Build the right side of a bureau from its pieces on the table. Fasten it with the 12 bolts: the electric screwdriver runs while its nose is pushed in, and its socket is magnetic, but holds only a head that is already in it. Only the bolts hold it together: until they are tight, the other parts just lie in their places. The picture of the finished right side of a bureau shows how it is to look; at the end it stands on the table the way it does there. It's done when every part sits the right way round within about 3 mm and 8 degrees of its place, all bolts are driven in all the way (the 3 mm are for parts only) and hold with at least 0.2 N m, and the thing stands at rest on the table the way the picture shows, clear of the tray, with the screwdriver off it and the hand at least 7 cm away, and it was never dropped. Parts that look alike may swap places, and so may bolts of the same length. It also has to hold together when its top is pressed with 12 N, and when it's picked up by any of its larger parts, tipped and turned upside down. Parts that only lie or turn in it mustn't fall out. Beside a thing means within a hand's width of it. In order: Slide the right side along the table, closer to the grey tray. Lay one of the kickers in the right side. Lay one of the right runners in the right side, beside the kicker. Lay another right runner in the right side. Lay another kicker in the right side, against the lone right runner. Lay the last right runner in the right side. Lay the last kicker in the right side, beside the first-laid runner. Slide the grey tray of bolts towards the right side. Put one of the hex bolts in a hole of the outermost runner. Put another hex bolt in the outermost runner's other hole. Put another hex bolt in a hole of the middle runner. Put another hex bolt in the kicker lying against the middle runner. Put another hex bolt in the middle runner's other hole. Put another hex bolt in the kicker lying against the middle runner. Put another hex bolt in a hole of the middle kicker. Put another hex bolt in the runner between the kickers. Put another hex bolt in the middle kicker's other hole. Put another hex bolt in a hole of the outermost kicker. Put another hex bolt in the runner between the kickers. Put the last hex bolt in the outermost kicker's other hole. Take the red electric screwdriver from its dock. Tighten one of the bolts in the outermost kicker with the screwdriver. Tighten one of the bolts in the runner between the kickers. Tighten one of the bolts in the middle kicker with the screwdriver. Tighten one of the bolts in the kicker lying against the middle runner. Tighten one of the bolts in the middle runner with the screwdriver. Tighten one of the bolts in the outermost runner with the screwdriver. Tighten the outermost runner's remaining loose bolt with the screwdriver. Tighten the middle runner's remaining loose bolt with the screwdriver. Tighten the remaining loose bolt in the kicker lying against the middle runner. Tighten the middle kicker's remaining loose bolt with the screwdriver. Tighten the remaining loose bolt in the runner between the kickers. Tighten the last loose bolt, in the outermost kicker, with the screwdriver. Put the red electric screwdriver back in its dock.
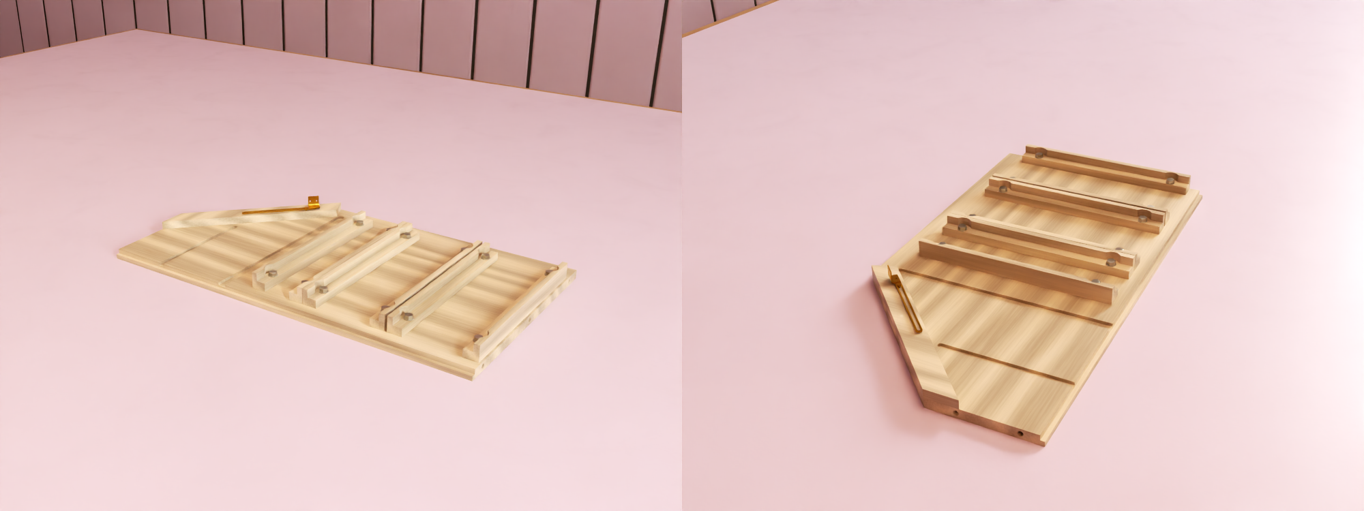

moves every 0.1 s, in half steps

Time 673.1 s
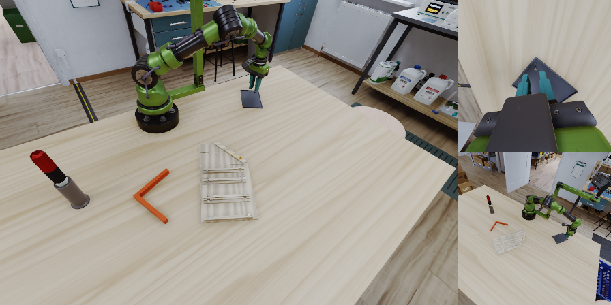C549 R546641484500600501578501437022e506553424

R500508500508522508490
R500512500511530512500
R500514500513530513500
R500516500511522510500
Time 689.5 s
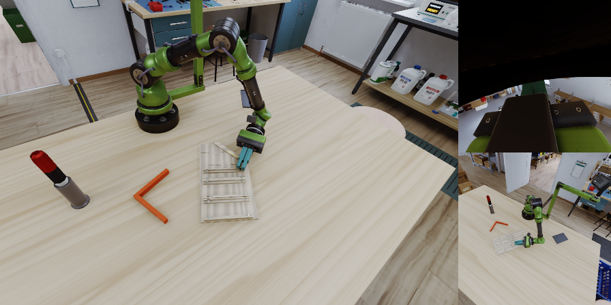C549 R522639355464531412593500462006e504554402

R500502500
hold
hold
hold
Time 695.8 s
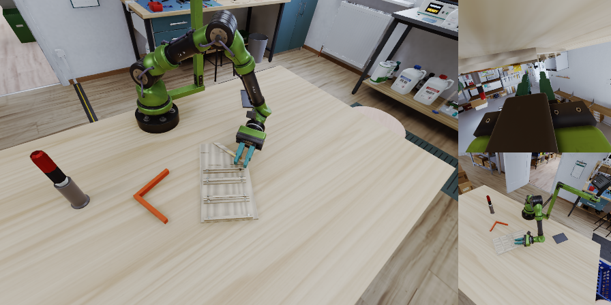C549 R521634355463531412592500461022e501550402

R456454478514538490500
R439448467518552488509e447460459
R432448465519558485500
R428450464518560481513
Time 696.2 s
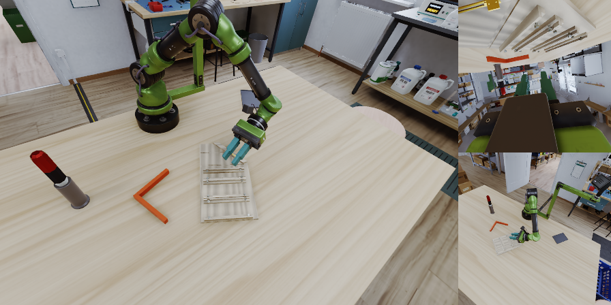C549 R511624350443543430577499436026e490541395

R426454464516560480500
R424458465514560480504
R422460465511558479500
R420462468509556477504
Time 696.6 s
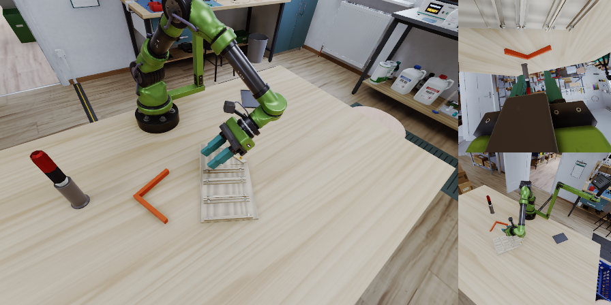C549 R495615342427559466541499409039e478535388

R419464470507556476500
R419466472503556477503
R419466472501554477500
R420468474499554478504
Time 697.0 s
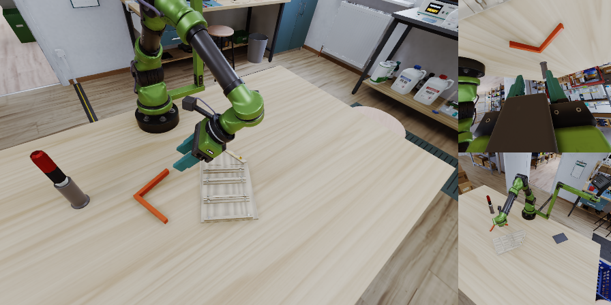C549 R475606335434575502495499400046e465530385

R419468478497554478500
R419468480493554479503
R419470480491554478500
R417472481489554480500
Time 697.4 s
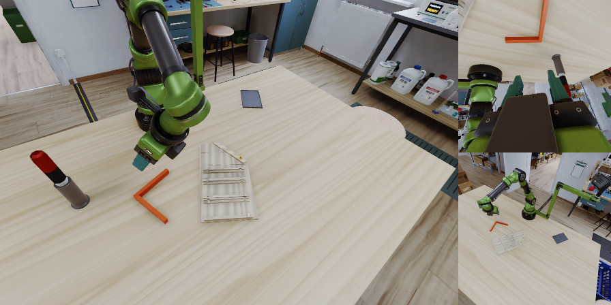C549 R458599330453585523456499410053e454527385

R416472485487554480500
R415472487485554481503
R411472488482556484500
R411472490480558486500
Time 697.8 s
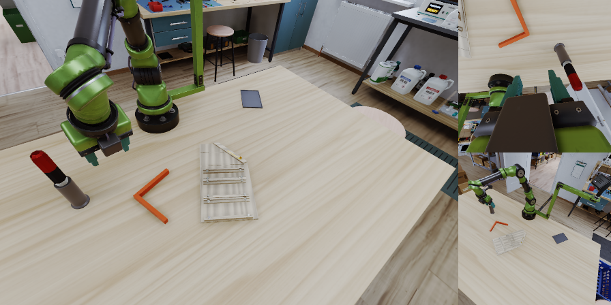C549 R441594327474592528427500432056e445524387

R412472494478558487500
R415476496477558489500
R415478498475560491500
R418480499474560496500
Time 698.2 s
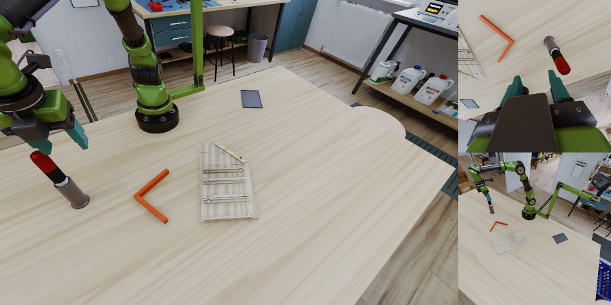C549 R420588326495598517403499476056e438522392

R422482500475558498500
R434486501479550499500
R451490499484536500500
R469494499490522500500
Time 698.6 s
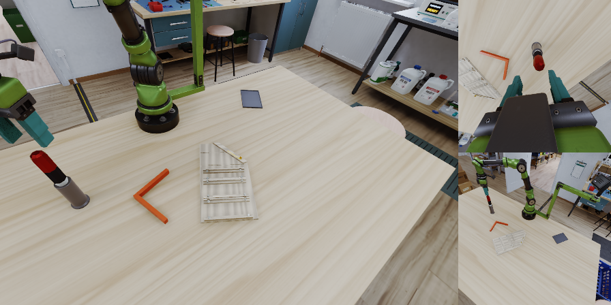C549 R406584326500600502401500513056e435520397

hold
R498500500
hold
R500500500500500500500
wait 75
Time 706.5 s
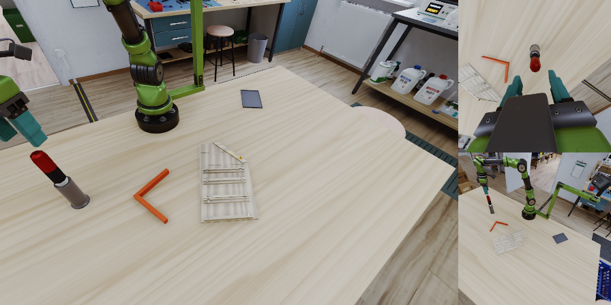C549 R404584326500600500401500517056e435520397

R500504500500496500496
R500520500500486500500
R498538499500474500491
R498552499500464500500
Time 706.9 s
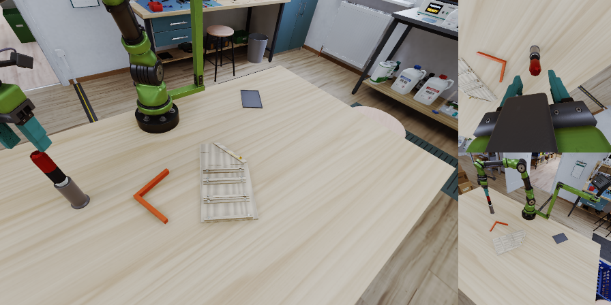C549 R404590325500600500400500503049e434520397

R498558500500464500491
R498554500500476500500
R498548500500488500500
R500546500e489504490
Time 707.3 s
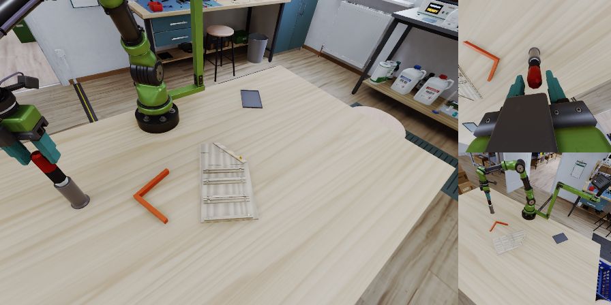C549 R403601326500600500401500487047e433521394

R500544500
R498540500
R500532500500500500460
R500516500500500500460
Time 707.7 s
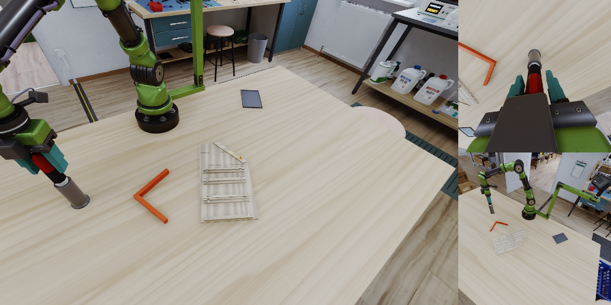C549 R403609326500600500401500488047e432522392

R500504500500500500460
hold
R500500500500500500467
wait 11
R500494500
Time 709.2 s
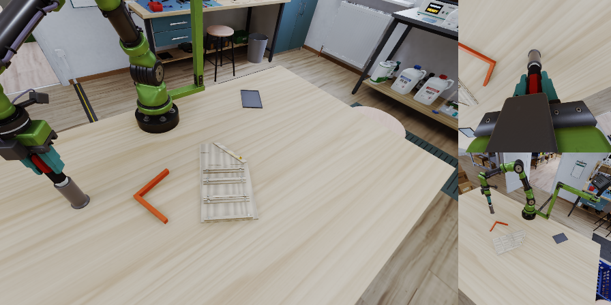C549 R403609326500600500401500488029e432522392

R500478500
R500460498
R500444498
R500434500
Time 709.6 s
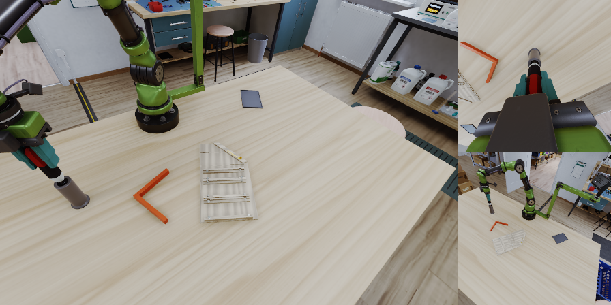C549 R403602325500600500401500488029e432522394

R500420500
R502410501
R509410504
R527424510
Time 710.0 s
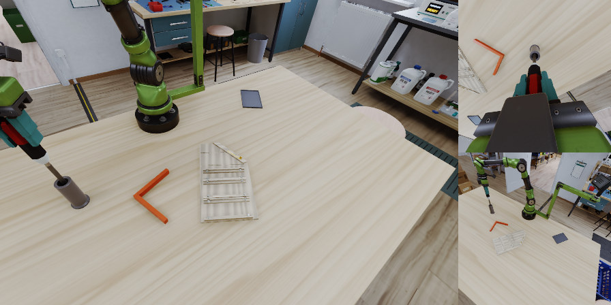C549 R404584326500600500401500488029e434520398

R560458519
R586486523498496500500
R597496520500486500500
R598496516500478500500
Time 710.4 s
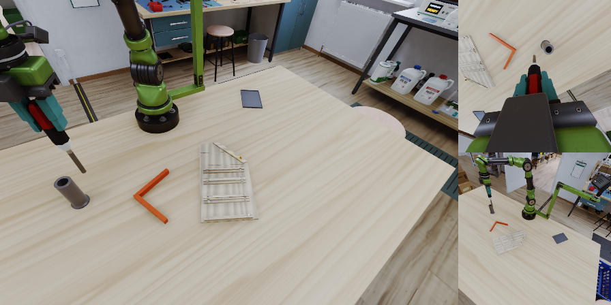C549 R421578330500600500401500483029e437518407

R600500513500472500500
R600506513500470500500
R600510515502470500500
R599512518501470498500
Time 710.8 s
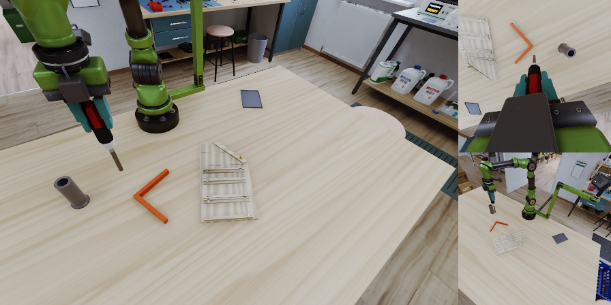C549 R442579333499600500407499462029e440517411

R596516522500472498500
R594520525500474500500
R593520527500472500500
R592522532500472500500
